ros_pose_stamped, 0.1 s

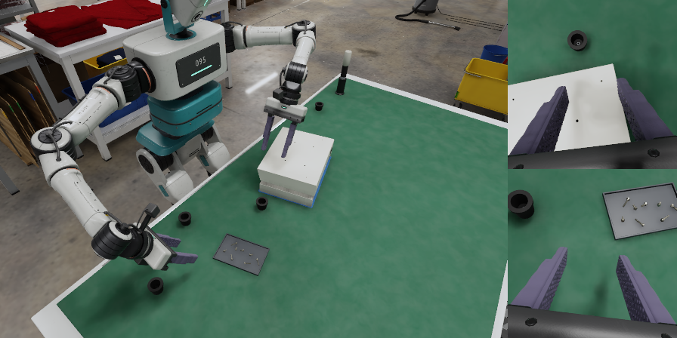R 469 -436 78, 4 57 -82, 100 -8 0, 64. L 472 -8 164, 3 -42 -91, -98 -18 5, 64. Base. Camera 916 -694 840, -45 58 -68, 79 61 0
right_pose: {position: {x: 0.4694, y: -0.4365, z: 0.0776}, orientation: {x: -0.701, y: -0.648, z: -0.217, w: 0.203}}
right_gripper: {position: 0.0641}
left_pose: {position: {x: 0.4717, y: -0.0079, z: 0.1637}, orientation: {x: 0.755, y: -0.620, z: 0.147, w: 0.156}}
left_gripper: {position: 0.0636}
base: {forward: 0.0000, left: 0.0000, turn_left: 0.000}

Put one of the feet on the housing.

right_pose: {position: {x: 0.4604, y: -0.4875, z: 0.0752}, orientation: {x: -0.728, y: -0.640, z: -0.181, w: 0.163}}
left_pose: {position: {x: 0.4869, y: -0.0477, z: 0.1394}, orientation: {x: 0.756, y: -0.625, z: 0.139, w: 0.137}}
